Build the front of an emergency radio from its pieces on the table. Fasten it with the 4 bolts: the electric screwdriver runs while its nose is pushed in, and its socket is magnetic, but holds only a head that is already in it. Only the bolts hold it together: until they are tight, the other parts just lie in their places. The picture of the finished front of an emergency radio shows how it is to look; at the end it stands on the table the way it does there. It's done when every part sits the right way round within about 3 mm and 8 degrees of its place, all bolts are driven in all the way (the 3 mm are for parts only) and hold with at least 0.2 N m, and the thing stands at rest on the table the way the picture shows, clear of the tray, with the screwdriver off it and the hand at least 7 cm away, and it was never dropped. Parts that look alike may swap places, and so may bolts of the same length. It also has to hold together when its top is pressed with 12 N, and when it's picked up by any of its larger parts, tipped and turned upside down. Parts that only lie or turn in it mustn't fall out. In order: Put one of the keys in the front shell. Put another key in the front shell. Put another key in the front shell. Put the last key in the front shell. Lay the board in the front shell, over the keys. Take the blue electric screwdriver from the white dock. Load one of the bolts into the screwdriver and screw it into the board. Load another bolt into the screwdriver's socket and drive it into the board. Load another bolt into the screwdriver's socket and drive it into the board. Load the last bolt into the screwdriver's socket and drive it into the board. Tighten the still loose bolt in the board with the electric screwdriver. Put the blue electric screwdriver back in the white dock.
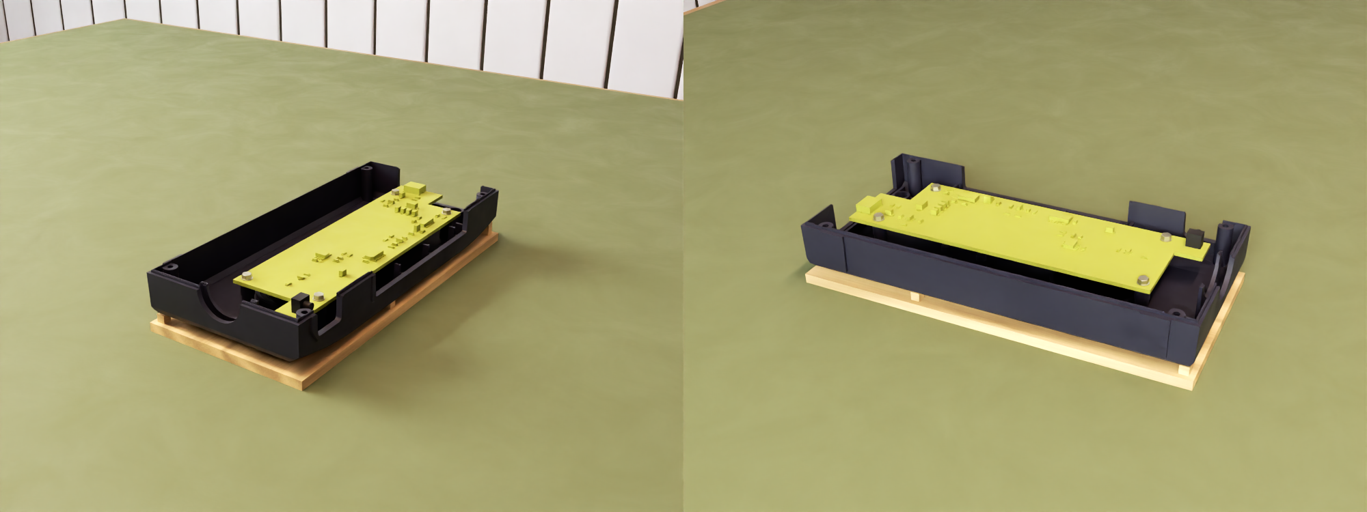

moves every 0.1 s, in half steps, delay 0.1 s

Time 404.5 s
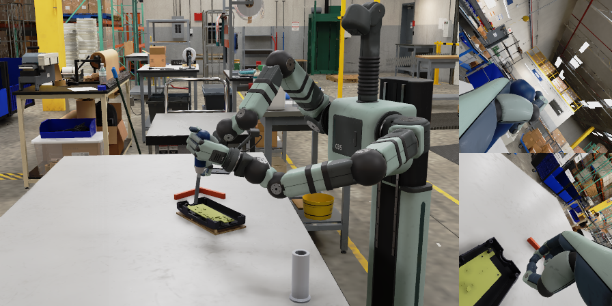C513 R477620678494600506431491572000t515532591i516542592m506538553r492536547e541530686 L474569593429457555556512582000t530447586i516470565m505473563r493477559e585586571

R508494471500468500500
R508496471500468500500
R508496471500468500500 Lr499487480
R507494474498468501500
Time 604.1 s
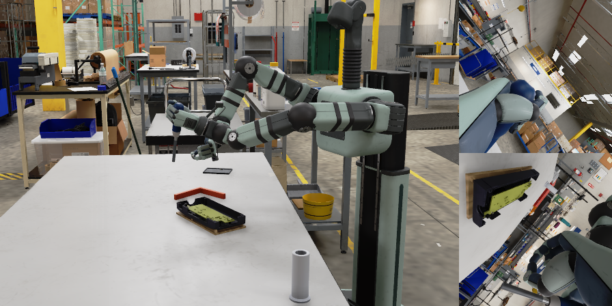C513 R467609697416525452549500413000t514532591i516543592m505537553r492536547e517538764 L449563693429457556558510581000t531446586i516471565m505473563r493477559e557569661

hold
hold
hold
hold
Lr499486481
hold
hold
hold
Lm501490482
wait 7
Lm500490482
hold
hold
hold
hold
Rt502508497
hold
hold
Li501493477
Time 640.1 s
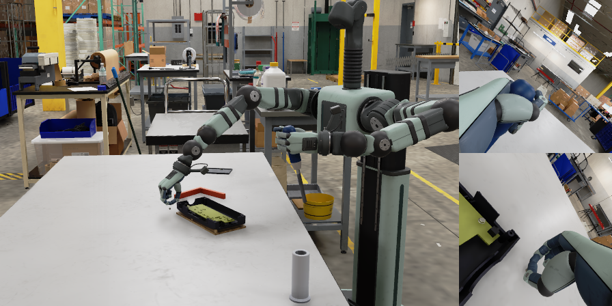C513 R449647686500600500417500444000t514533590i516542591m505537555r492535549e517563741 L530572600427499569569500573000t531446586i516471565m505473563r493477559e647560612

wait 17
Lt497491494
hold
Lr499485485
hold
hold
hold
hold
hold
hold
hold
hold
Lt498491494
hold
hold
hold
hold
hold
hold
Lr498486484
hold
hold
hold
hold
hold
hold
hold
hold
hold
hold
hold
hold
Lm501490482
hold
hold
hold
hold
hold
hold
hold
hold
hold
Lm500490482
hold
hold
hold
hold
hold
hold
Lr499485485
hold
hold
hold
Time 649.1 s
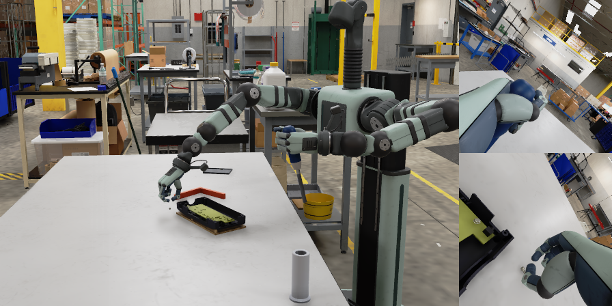C513 R449645687500600500417500444003t515528591i515550592m505537561r492534553e517561742 L530572600427499569569500573000t530446586i516471565m505473563r493477559e647560612

R495488518
R494488516
R497492512 Lr498486484
R500494509
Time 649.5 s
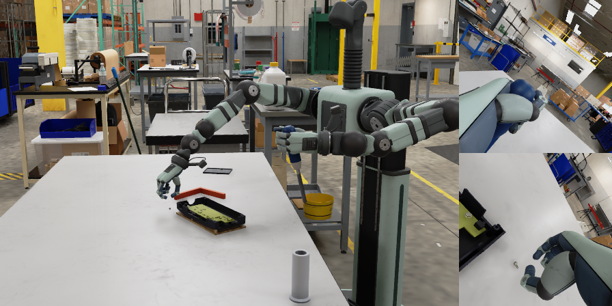C513 R447643690500600500417500444006t515526590i515553592m505537562r492534555e516559744 L530572600427499569569500573000t530446586i517471565m505473563r493477559e647560612

hold
R500496504
hold
hold
hold
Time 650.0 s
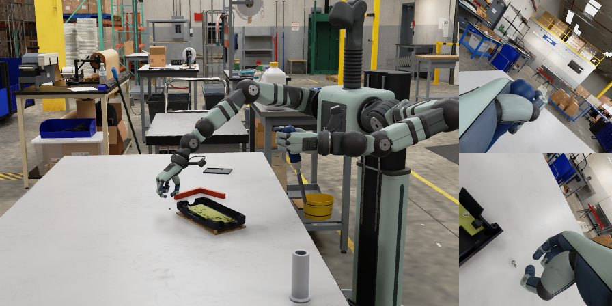C513 R447642691500600500417500444006t515526590i515553592m505537562r492534555e516558745 L530572600427499569569500573000t530446586i517471565m505473563r493477559e647560612

hold
hold
hold
hold
hold
hold
hold
Lr499485485
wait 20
Lr498486484
hold
hold
hold
hold
hold
hold
hold
hold
hold
Li500493478r498486485
hold
hold
hold
hold
hold
hold
hold
hold
Li501493478
hold
R502500504
R502504504499502503500
R501508506497506504500 Lr499485485
R500514509495510504500
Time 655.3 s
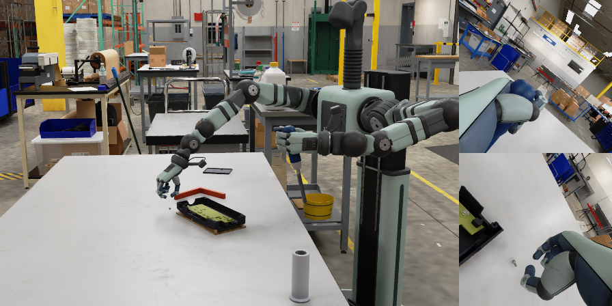C513 R447643691499600500416499445006t515526590i515553592m505537562r492534555e516558744 L530572600427499569569500573000t530446586i516471565m505473563r492477559e647560612

R499520512496514506500
R499526512497516508500
R501528511497516508500
R502520508496512506500
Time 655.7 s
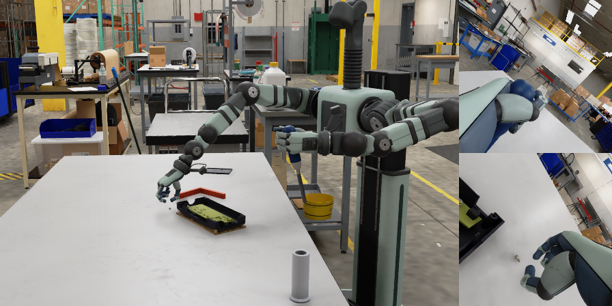C513 R446648693494600498411494454006t515526590i515553592m505537562r492534555e516560744 L530572600427499569569500573000t530446586i516471565m505473563r493477559e647560612

R501512506497508504500
hold
hold
R501498502498500501500
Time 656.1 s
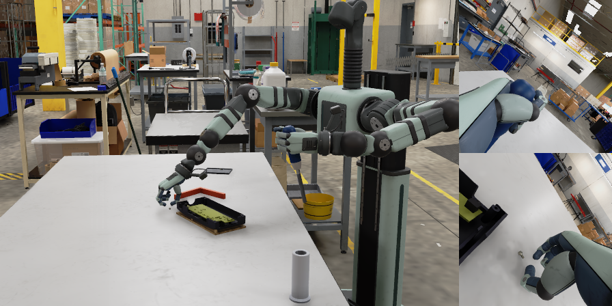C513 R446651694492600497409491459006t515526590i515553592m505537562r492534555e516562743 L530572600427499569569500573000t530446586i516471565m505473563r493477559e647560612

hold
hold
R502498504
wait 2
R501500502
R502502504
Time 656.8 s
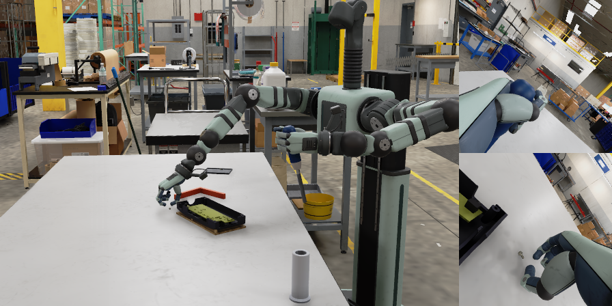C513 R446651694491600496409491459006t515526590i515553592m505537562r492534555e516562743 L530572600427499569569500573000t530446586i516471565m505473563r493477559e647560612

R504506503
R502506504
R502504504
R502504504 Lm501490482
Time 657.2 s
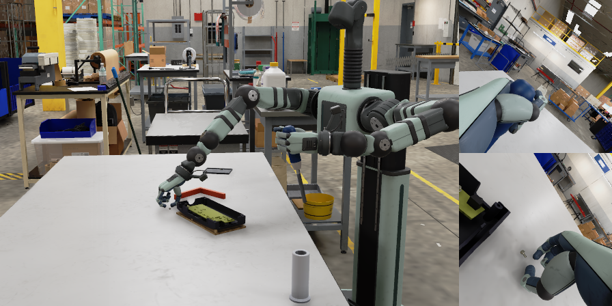C513 R446652694491600496409491459006t515526590i515553592m505537562r492534555e516563743 L530572600427499569569500573000t530446586i516471565m505473563r493477559e647560612

R502504504
hold
hold
hold
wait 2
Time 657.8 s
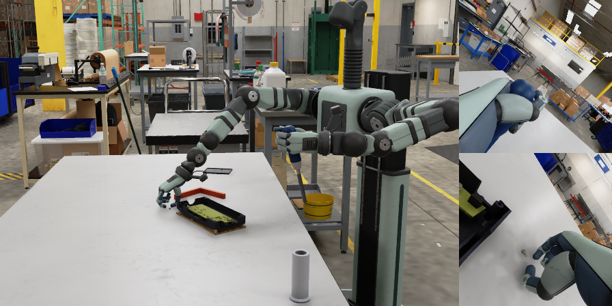C513 R446652694491600496409491459006t515526590i515553592m505537562r492534555e515564743 L530572600427499569569500573000t530446586i516471565m505473563r493477559e647560612

Rt500499501
Lm500490482r498486484
hold
R502500504
R502498504
R504494503t500499501
R504488500
R506486495 Lt498491494
R508488489
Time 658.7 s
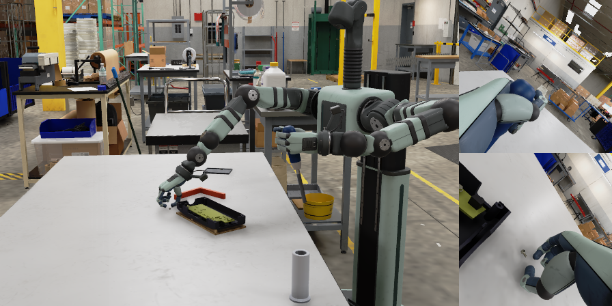C513 R446652693492600496409491459006t515526591i515553592m505537562r492534555e516562743 L530572600427499569569500573000t530446586i516471565m505473563r493477559e647560612

R507494488
R506502490t500501500
R506510495
R504510498
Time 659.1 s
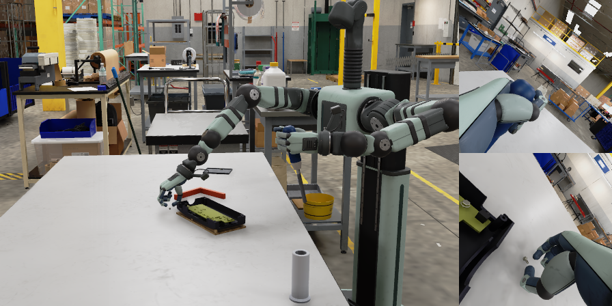C513 R448651691491600496409491459006t515525591i515553592m505537562r492534555e517562742 L530572600427499569569500573000t531446586i516471565m505473563r493477559e647560612

R501508502 Lr498486485
R501506502
R502506504
hold
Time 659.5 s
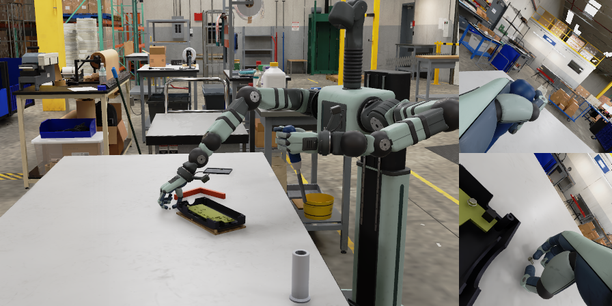C513 R448652690491600496409490459006t514526591i515553592m505537562r492534555e517564741 L530572600427499569569500573000t531446586i516471565m505473563r493477559e647560612

Ri500498500
Rt500503500i500495500 Lm500490482
hold
Ri501495500
Rt500503501i500495500
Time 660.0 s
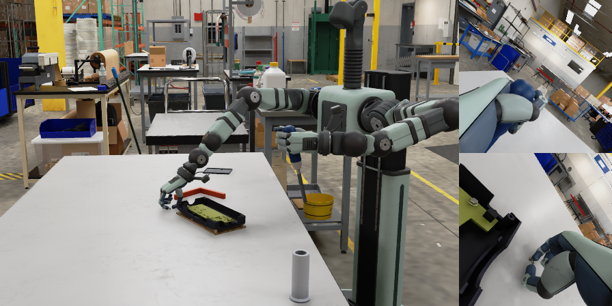C513 R448652690491600496409491459002t514528590i515549592m505537562r492534555e517564741 L530572600427499569569500573000t531446586i516471565m505473563r492477559e647560612

Ri500495500
Rt500503501i500495500
Rt500503500 Lr499485485
Rt500504500
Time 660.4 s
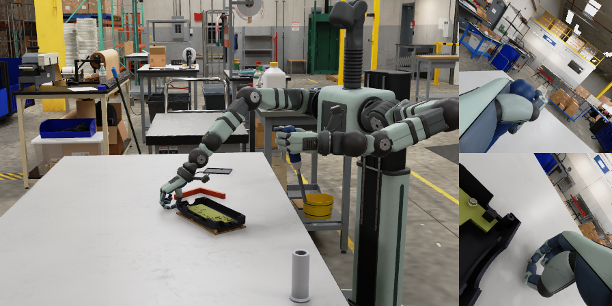C513 R448652690491600496409490459000t514531590i516544592m505537562r492534555e517564741 L530572600427499569569500573000t531446586i516471565m505473563r492477559e647560612

Rt500500499i500499499
Rt501502498i501497498m500500498r500500498
R502502504t501503498i501496497m500500497
R502498504i501496498r500500497
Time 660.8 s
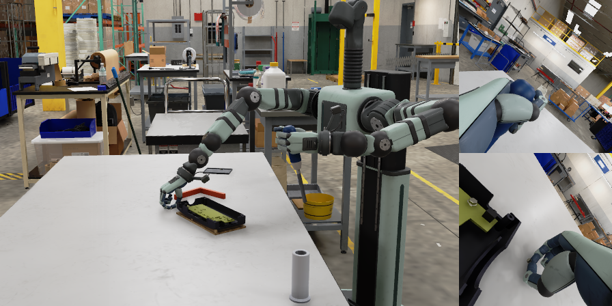C513 R448653690491600496409490459000t514532590i516543591m505537562r492534555e517564741 L530572600427499569569500573000t531446586i516471565m505473563r493477559e647560612

R502494504m500500497
R502490504m500500497r500500498
R502482504r500500498
R502478504m500500497r500500498
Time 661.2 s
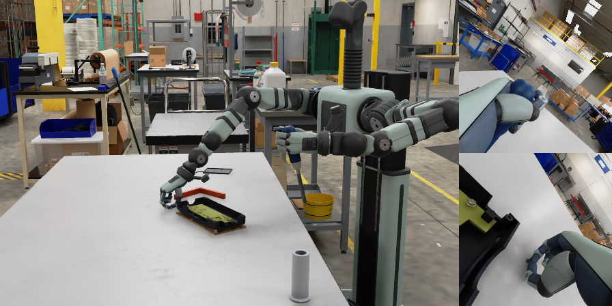C513 R448652690491600496409491459000t515532590i517543591m505537558r492534552e517563741 L530572600427499569569500573000t531446586i516471565m505473563r493477559e647560612

R502476504r500500498
R504478503m500500498r500501498
R502484504m500501498
R501488502
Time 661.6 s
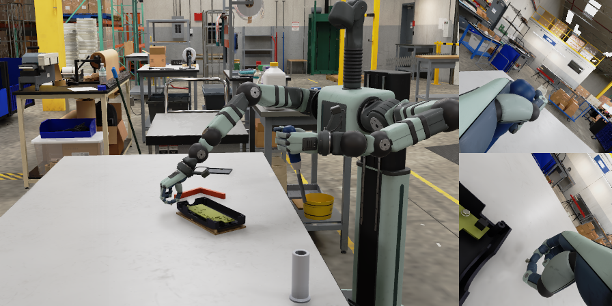C513 R448647690491600496409491459000t515532590i517543591m506537555r492534550e517560742 L530572600427499569569500573000t531446586i516471565m505473563r493477559e647560612

Rr499501499
R502498504
hold
Lr498486485
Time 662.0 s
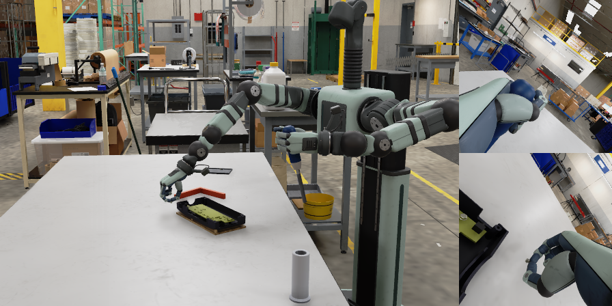C513 R448646690491600496409491459000t515532590i517543591m505538554r491535548e517559742 L530572600427499569569500573000t531446586i516471565m505473563r493477559e647560612

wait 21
Lt497491494
hold
hold
hold
hold
hold
hold
hold
hold
hold
hold
hold
hold
Ri500496498
hold
hold
hold
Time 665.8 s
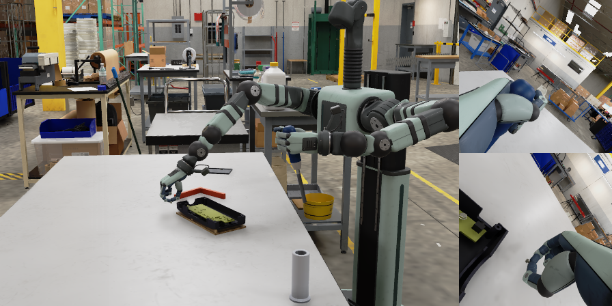C513 R448646690491600496409491459000t515532590i516543592m506538554r491535548e517559742 L530572600427499569569500573000t530446586i516471565m505473563r493477559e647560612

Lr499486484
Lt498491495
Ri501496497 Li501493478
R502498504r500501499
R504496507500502500500m500500499
R506494513500504500500
R513492522500506500500
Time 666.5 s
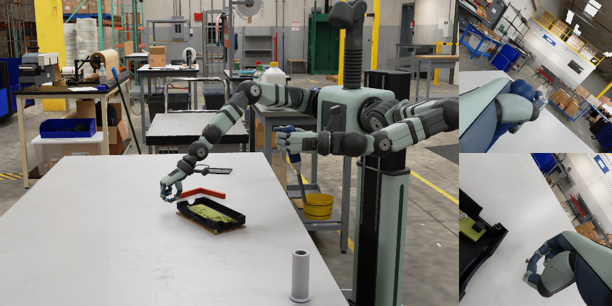C513 R448646691491600497409491460000t515532590i516542591m506538554r491536548e517558742 L530572600427499569569500573000t530446587i517471565m505473563r493477559e647560612

R518488533500508500500
R525486546500512500500r500500499e496468524 Lt498490493
R532484556500516500500
R538486564500520500500 Lr498485485
